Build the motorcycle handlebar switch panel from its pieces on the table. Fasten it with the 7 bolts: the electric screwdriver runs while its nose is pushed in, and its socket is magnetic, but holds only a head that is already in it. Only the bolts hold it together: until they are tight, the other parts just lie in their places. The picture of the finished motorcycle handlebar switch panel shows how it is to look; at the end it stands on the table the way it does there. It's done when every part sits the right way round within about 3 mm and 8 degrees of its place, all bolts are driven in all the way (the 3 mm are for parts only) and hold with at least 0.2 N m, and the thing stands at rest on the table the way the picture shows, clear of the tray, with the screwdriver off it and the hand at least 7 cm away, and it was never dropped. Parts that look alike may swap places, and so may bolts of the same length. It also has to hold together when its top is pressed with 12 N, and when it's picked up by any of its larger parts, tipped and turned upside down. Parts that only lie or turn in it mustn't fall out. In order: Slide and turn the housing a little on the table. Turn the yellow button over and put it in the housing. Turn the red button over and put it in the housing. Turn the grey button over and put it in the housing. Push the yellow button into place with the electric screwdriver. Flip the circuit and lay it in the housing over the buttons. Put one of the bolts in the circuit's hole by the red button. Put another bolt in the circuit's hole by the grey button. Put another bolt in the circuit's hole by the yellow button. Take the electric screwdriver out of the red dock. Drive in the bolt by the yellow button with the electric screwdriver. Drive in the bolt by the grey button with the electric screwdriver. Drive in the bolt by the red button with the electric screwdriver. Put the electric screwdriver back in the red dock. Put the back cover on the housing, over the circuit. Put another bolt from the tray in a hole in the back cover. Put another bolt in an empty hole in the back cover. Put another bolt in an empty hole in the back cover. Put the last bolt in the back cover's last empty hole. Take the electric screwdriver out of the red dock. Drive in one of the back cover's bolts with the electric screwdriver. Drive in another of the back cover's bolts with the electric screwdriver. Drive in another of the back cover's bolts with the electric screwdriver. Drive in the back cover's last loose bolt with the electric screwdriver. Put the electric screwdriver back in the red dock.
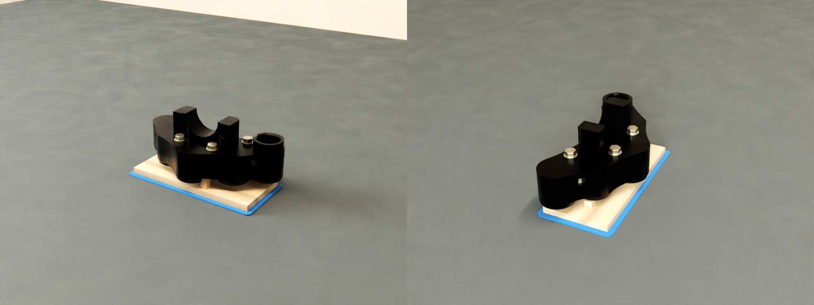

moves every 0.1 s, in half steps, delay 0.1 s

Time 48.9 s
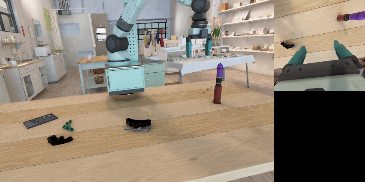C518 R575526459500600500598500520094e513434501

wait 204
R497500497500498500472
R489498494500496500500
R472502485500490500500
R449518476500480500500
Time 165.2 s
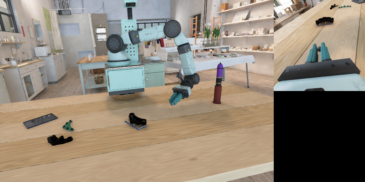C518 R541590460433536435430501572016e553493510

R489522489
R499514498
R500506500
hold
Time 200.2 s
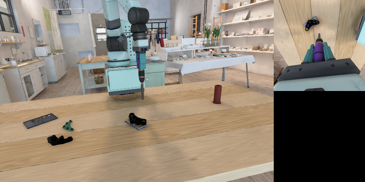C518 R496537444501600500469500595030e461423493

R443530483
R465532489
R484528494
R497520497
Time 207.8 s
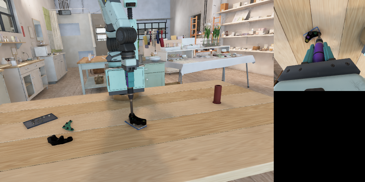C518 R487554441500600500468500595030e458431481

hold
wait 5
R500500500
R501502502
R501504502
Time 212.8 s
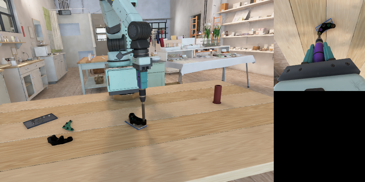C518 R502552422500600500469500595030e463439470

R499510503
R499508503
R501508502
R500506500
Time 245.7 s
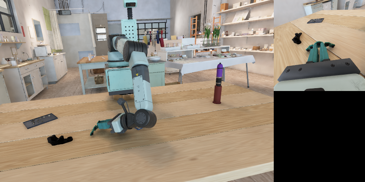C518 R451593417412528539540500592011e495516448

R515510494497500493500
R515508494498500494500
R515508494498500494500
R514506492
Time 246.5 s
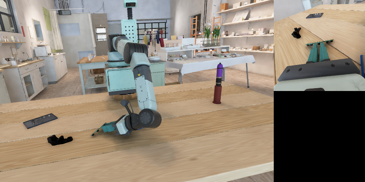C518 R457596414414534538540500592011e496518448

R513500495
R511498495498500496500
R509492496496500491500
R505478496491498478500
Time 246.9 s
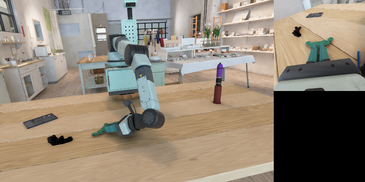C518 R459596413415536537540500592011e496516448

R501466497485494465500
R497466497484482457540
R495482498487466458540
R492496497490454461540e476382516
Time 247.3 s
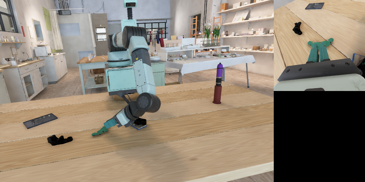C518 R459590412423559525531500595020e494488448

R491502495495446463531
R494504496498444464500
R492504497501444465500
R493504499505444465500
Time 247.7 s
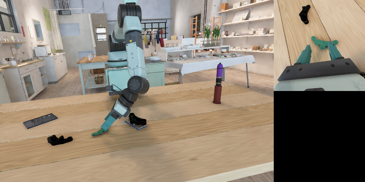C518 R458590412438578496494500600058e489470452

R494504502510444466500
R495504504512444467500
R495504504515444468500
R496504506517446469500
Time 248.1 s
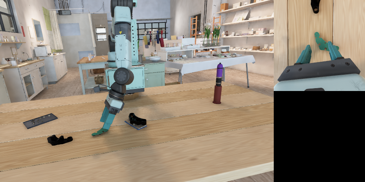C518 R457591412463591482455500589058e477461454

R495502509523444471500
R495502509524444475500
R494500507523448477500
R492500508523454482500
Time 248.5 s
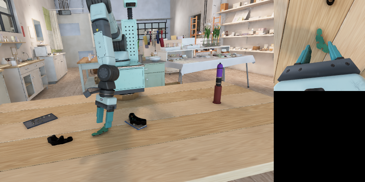C518 R456592414488598487423499564058e445461456

R492500508520462485500
R496500506515472489500
R498500505510482494500
R500500504506490498500
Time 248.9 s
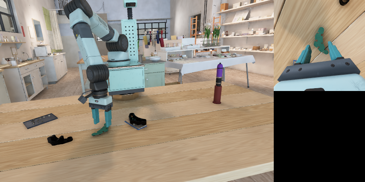C518 R455591415499600498410500543058e430467458

R501500502
hold
hold
hold
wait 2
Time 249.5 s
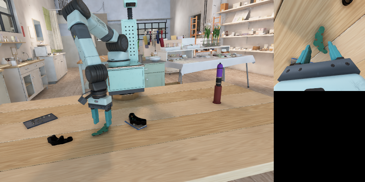C518 R455591416500600500409500541058e429467458

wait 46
R500502500
R502510499
R506518498
R506524498
R504524498
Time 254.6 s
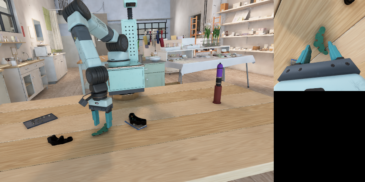C518 R455594415500600499409500541058e430470457

R500522500502500499500
R499518498
R499512498
R500508500
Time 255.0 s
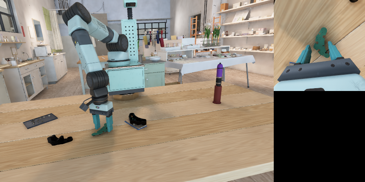C518 R455598415500600500409500541058e430473455

hold
hold
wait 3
R500500500500500500497
hold
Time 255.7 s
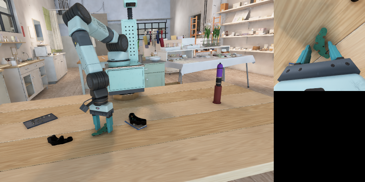C518 R455599415500600500409500541055e430473455

hold
R500500500500500500497
hold
R500500500500500500497
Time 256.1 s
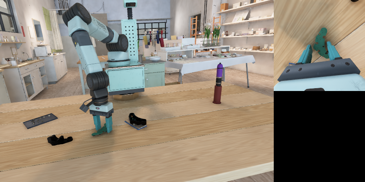C518 R455599415500600500409500541052e430473455

hold
R500500500500500500497
hold
R500500500500500500497
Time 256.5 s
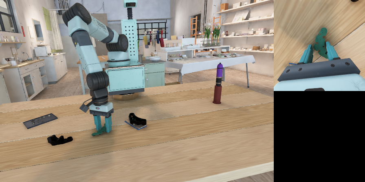C518 R455599415500600500409500541043e430473455

hold
R500500500500500500497
hold
R500500500500500500497
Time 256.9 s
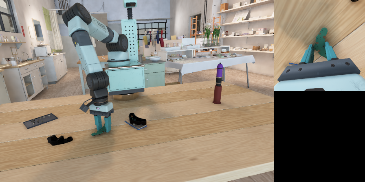C518 R455599415500600500409500541040e430473455

hold
R500500500500500500497
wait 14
R500496500
R500484500
R503472501500506500500
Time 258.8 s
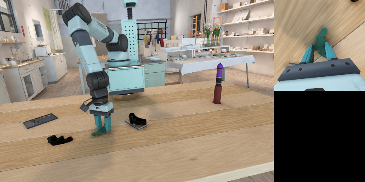C518 R455598415500600500409500541039e430472455

R511462506500524500500
R524460510500542500500
R533466512500554500500
R537476515500560500500
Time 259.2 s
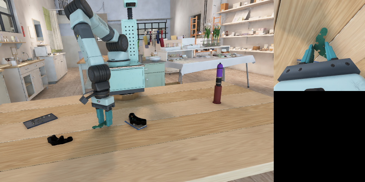C518 R460590417500600500422500563039e435465457

R538484514500564500500
R535486511500564500500
R536490513502562499500
R536490513500562500500
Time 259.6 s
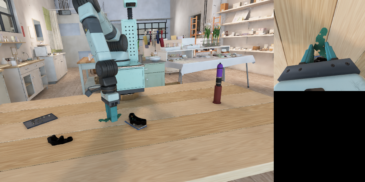C518 R467587419500600500458500591039e445459457

R535492516500560500500
R535490516500562500500
R537492515502564499500
R537494515500562500500
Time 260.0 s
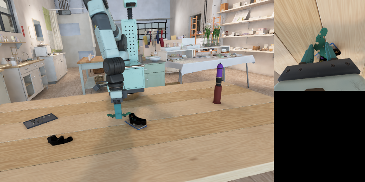C518 R475585422500600500502500600039e456455458

R537496515500562500500
R538496514500562500500
R534496514500562500500
R537498515500562500500
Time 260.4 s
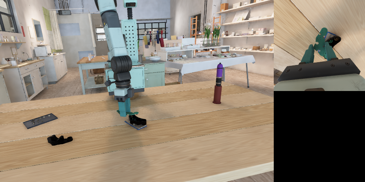C518 R483584425500600499551501586039e467452459

R534502514500558500500
R529506512500550500500
R523510508500540500500
R518516506500528500500
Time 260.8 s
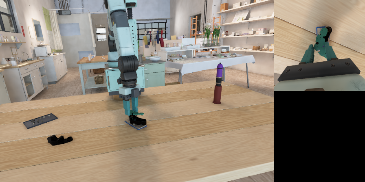C518 R488585427500600499575501566039e476452460

R510518504500516500500
R505516502
R502510499
hold
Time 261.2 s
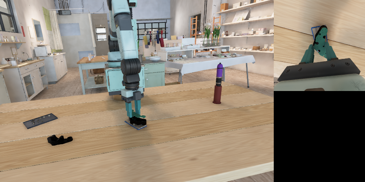C518 R490589428500600499580501561039e478455458

hold
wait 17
R500506500
R498512501502500499500
R498514501
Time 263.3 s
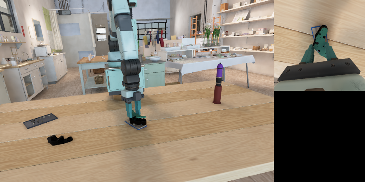C518 R490589428500600499579501561039e478455458

R498512501
R500508500
R500506500
hold
